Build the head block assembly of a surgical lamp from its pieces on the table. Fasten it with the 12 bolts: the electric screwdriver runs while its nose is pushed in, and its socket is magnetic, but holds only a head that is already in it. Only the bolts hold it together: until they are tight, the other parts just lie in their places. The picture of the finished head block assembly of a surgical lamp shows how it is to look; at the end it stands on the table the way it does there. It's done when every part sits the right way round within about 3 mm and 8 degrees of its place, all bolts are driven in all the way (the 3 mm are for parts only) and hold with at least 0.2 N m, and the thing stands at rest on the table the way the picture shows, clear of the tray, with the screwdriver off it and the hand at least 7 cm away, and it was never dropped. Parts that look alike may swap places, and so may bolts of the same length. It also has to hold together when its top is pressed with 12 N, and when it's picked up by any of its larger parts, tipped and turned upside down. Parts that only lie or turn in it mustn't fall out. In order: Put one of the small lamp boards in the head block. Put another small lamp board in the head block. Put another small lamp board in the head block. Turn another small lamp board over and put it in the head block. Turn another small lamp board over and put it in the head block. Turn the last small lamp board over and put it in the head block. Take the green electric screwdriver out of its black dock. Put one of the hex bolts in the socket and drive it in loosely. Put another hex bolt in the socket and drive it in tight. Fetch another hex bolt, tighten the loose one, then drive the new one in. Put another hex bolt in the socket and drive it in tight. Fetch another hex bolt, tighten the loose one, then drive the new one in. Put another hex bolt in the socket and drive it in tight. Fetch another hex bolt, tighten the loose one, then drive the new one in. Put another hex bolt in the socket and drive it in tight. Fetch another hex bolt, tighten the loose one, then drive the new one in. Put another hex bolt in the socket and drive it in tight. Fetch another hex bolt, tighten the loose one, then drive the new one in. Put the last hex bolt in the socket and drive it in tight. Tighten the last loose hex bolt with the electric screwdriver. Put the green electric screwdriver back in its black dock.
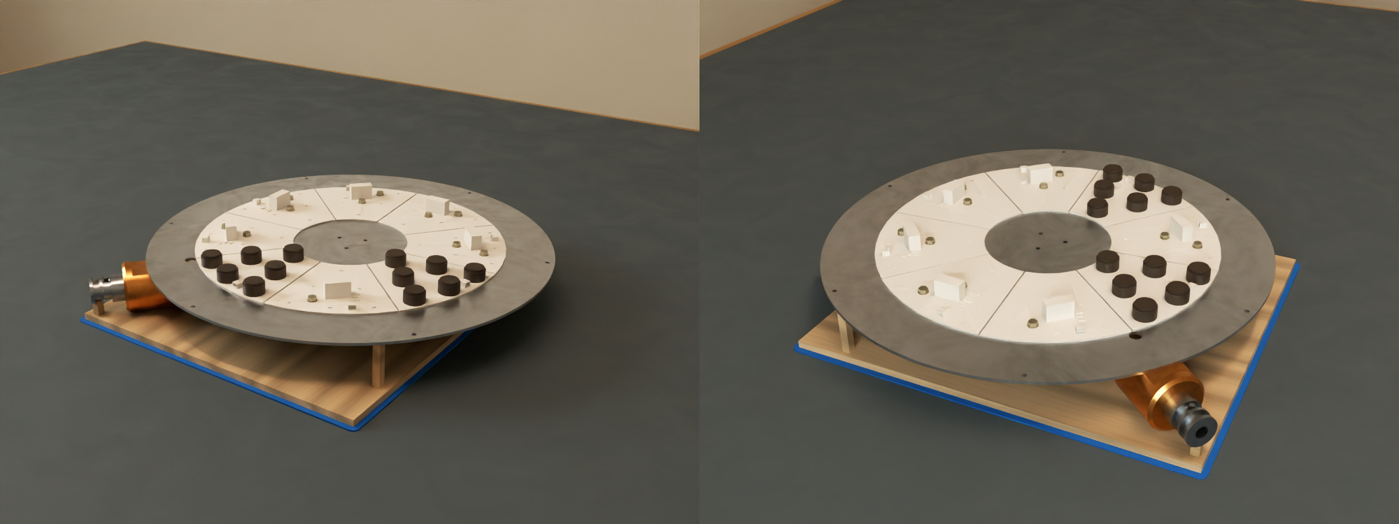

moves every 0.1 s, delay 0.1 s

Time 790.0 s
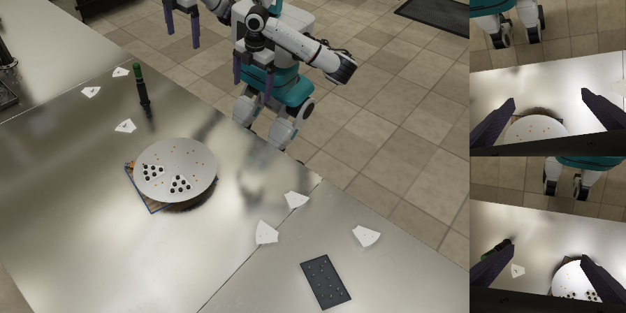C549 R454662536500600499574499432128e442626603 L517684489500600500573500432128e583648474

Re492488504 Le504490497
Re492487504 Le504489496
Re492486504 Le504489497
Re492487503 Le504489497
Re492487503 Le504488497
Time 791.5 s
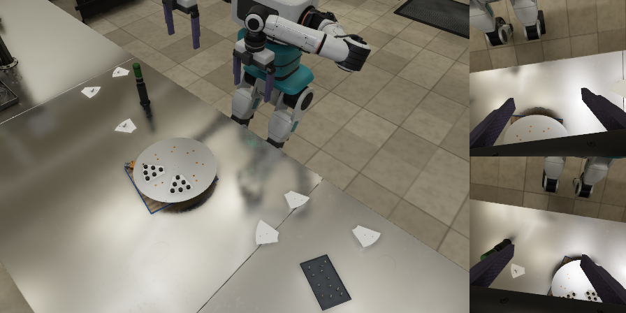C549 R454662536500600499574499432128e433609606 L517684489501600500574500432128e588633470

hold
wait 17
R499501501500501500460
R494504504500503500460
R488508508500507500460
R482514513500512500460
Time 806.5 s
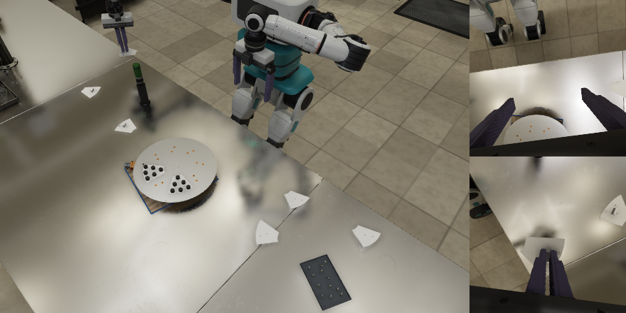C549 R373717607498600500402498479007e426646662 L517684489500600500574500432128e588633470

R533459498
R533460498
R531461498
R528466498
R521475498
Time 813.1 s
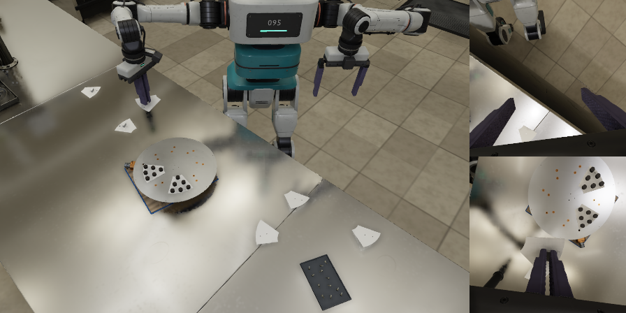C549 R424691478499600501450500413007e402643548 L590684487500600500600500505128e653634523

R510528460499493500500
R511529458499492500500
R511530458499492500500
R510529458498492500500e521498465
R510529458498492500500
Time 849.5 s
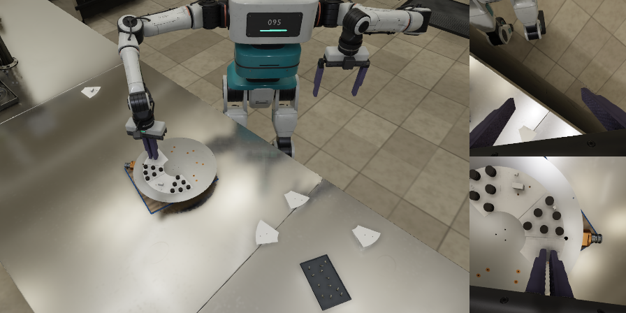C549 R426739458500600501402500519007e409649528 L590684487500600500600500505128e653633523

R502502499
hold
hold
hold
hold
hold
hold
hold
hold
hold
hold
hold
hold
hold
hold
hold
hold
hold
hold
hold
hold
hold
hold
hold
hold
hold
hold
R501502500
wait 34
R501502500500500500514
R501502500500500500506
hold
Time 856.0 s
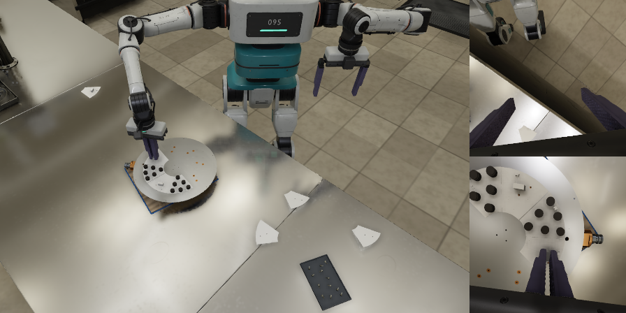C549 R426739458500600501402500519007e410649528 L590684487500600500600500505128e653633523

hold
hold
hold
R500496500
R500488500
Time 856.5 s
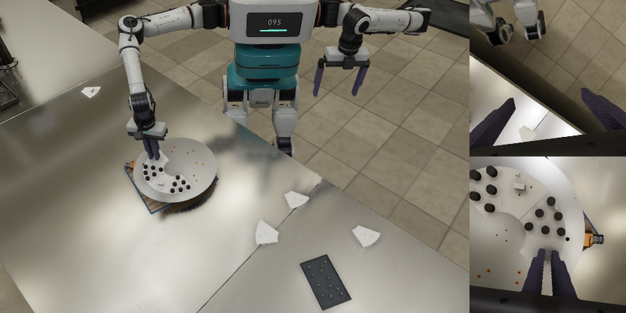C549 R426739458500600501402500519014e410649528 L590684487500600500600500505128e653633523

R497482504500500500507
R490481513
R481485522500499500500
R473493531500498500500
R469499536501498499500
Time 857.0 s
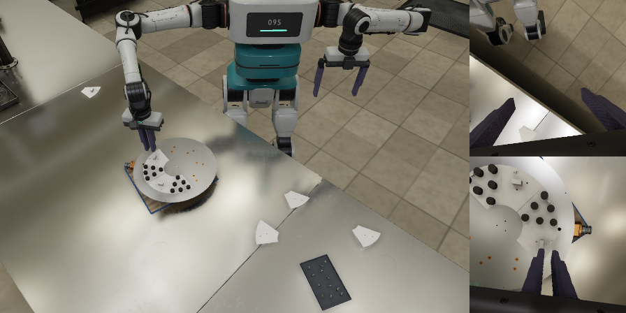C549 R422731463499600500402499518020e406648535 L590684486500600500600500505128e653633523

R467501538501498499500
R467502539500498500500
R467503540500498501500
R466503540501498501500e496515542
R467503539501498500500
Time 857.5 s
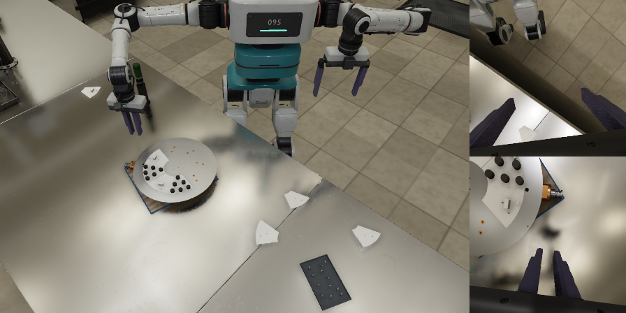C549 R404732485500600500401500515020e399653560 L590684487500600500600500505128e653633523

R467502539501498500500
R467502539501498500500e503513536
R467503539500498500500
R467504539
R466503540501499501500e508509528
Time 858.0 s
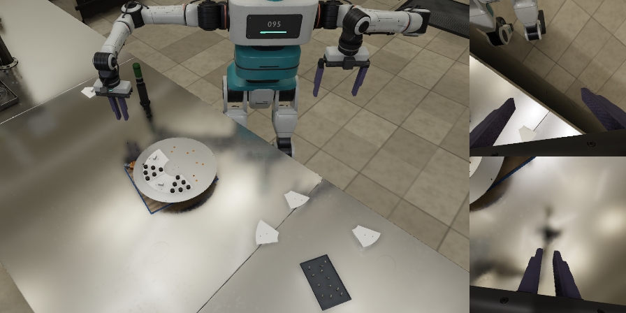C549 R386733507500600500401500510020e400661581 L590684487500600500600500505128e653635523

R466503539501498501500
R467503539500498500500
R466502540500498500500e507505520
R466502539500498501500
R466503539501498501500
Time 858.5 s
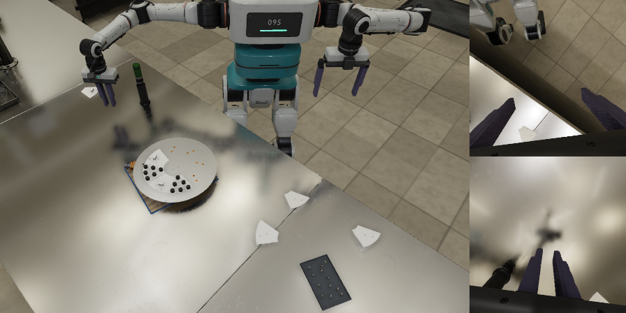C549 R367734530500600500400500507020e405664595 L590684487500600500600500505128e653634523

R466502540501498500500e504501509
R466502539500498500500
R467503539500498501500
R467503538
R468503537501498501500e498501496
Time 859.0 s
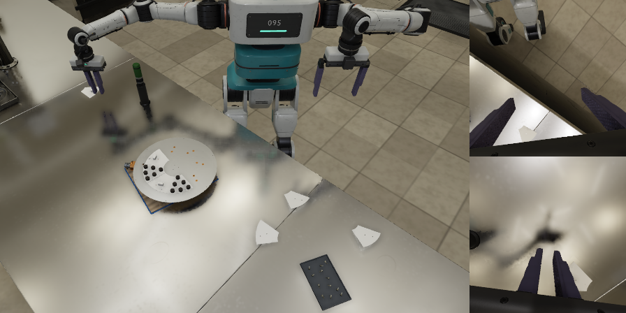C549 R349736552500600500400500503020e407664600 L590684487500600500600500505128e653634523

R469505535
R474510529500499501500
R482514521500499501500
R489517512
R495518504
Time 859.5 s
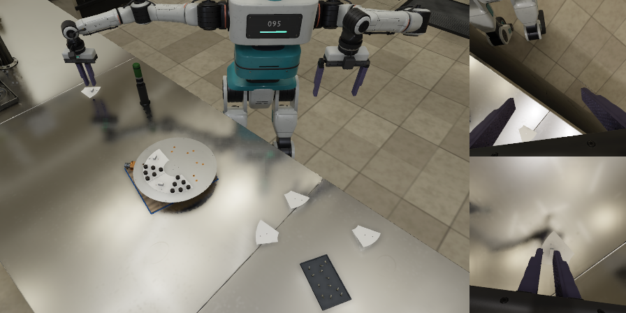C549 R335740570500600500400500501020e405665595 L590684487500600500600500505128e653634523

R499514500
R500506500
hold
hold
hold
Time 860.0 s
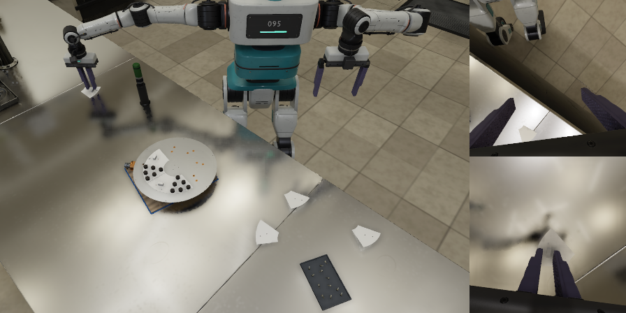C549 R333746571500600500400500500020e404667593 L590684487500600500600500505128e653634523

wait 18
R499501500
R499504500
R499506499
R500507499
R500507499500499501500
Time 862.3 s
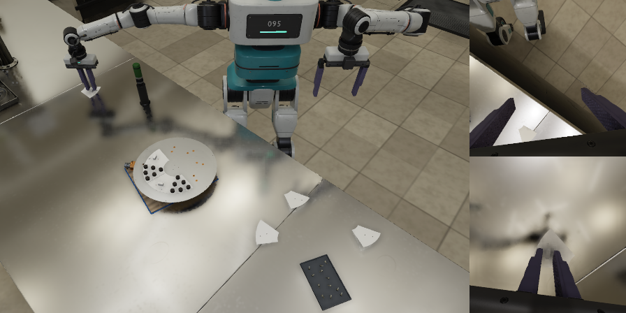C549 R333748570500600500400500500020e404667592 L590684487500600500600500505128e653634523

hold
R500501501500500500500
hold
R500500500500500500480
hold
hold
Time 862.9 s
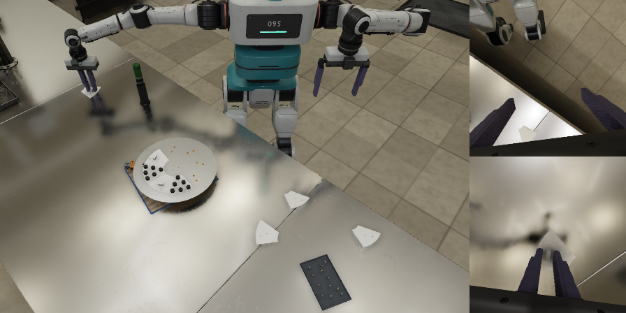C549 R333749570499600500400499500020e404668592 L590684487500600500600500505128e653634523

hold
hold
hold
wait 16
R500499500
R500493500
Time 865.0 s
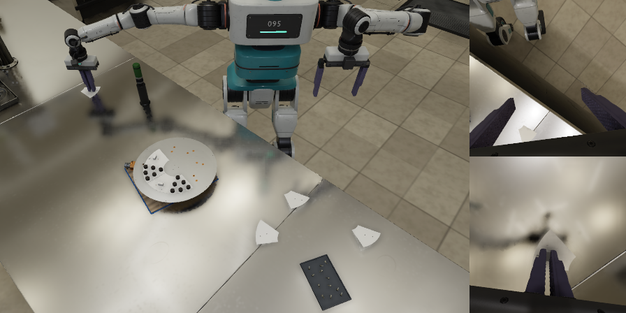C549 R333749570499600500400499500008e404668592 L590684487500600500600500505128e653634523

R501485499
R508477493500498500500
R517473487500495499500
R526475480500492499500e507494520
R533479474500489499500
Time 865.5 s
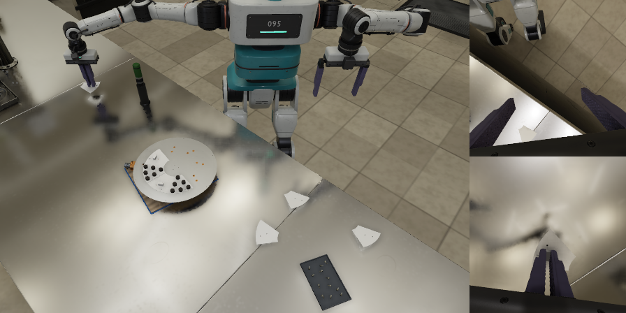C549 R338738566499600500400499495008e405664598 L590684487500600500600500505128e653634523

R537481471500488499500
R539482470500488499500e506498510
R539483470500488499500
R538485470499488499500
R539487470500488498500
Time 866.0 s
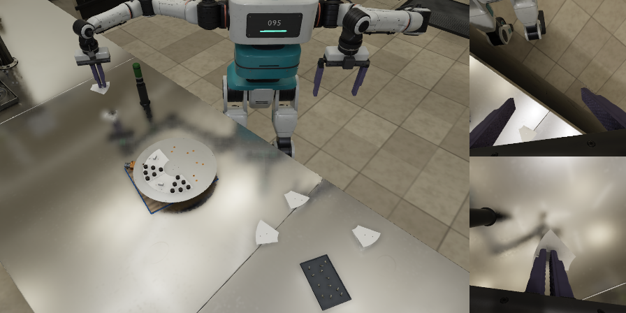C549 R358728550498600501404498472008e409662606 L590684487500600500600500505128e653634523

R540487469500488498500e497500495
R540489468500488499500
R540491467500488499500
R540494467500487499500e493500486
R540496469499487499500
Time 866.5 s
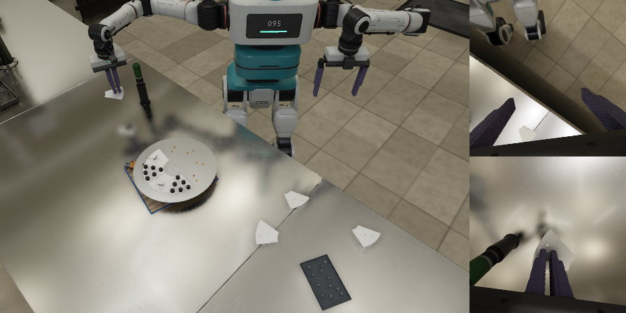C549 R380722532498600501413499451008e408660603 L590684487500600500600500505128e653634523

R540496469499488499500
R540496468500488499500
R540496467500487499500e490498471
R540496468500487499500
R540497468500488500500
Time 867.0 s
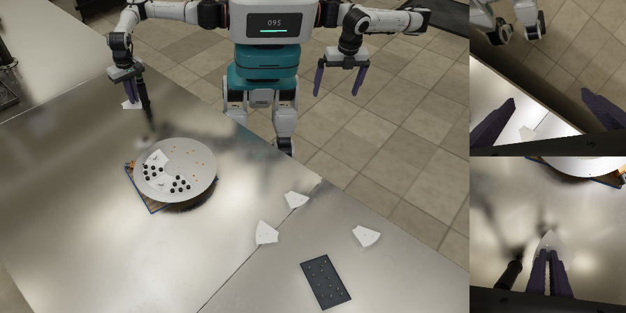C549 R402719514499600500428499431008e402659591 L590684486500600500600500505128e653634523

R541499469500488500500
R540500468499487499500e495496461
R539502468499487499500
R539504469500488499500
R539507469500488499500
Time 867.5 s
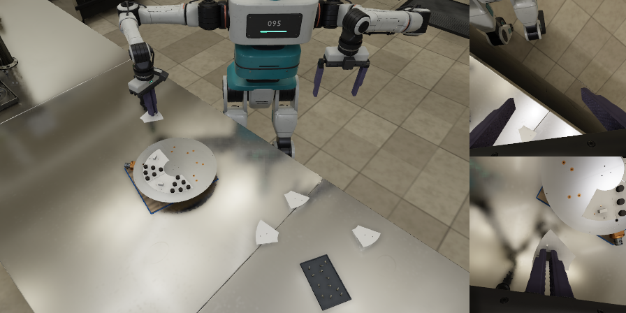C549 R424720496499600500447499415008e399655569 L590684487500600500600500505128e653634523

R539509468499487499500
R540510468499487500500
R540510469499488500500
R538511470499488500500
R534513473499489499500
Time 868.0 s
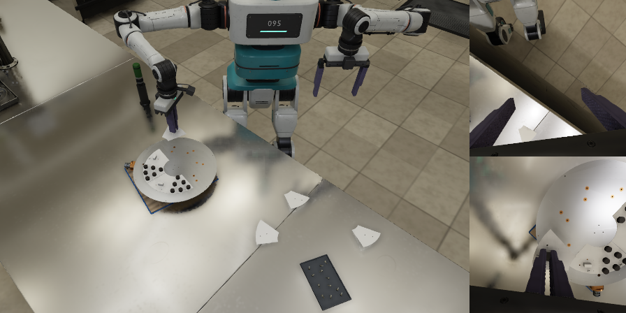C549 R446725479499600500468500405008e403651542 L590684486500600500600500505128e653634523

R529515477499491499500
R520517484500494500500
R511517490500496500500
R505518496
R502517499
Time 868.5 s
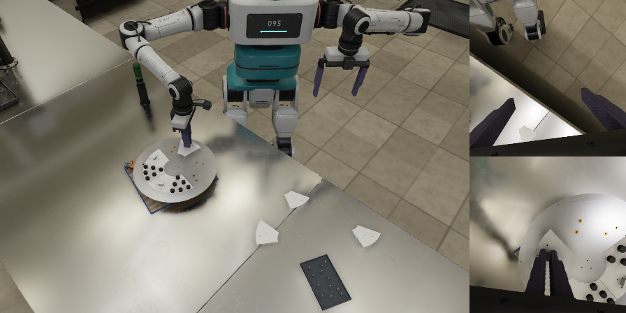C549 R458734469499600500481500402008e411653526 L590684486500600500600500505128e653634523

R500510500
hold
hold
hold
R500500500
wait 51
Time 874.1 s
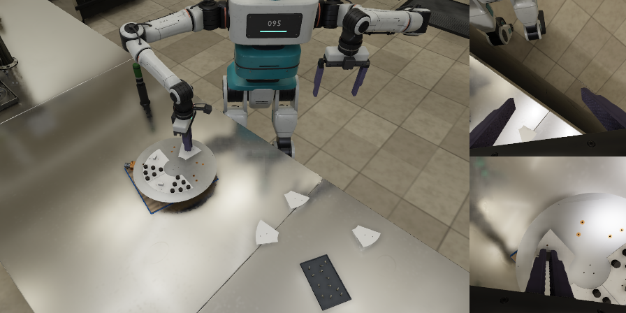C549 R458738469499600500481500402008e411654525 L590684487500600500600500505128e653634523

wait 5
R500502500500501499500
R500505500500502499500
R500505500
R500504500
R500502499
R499502498
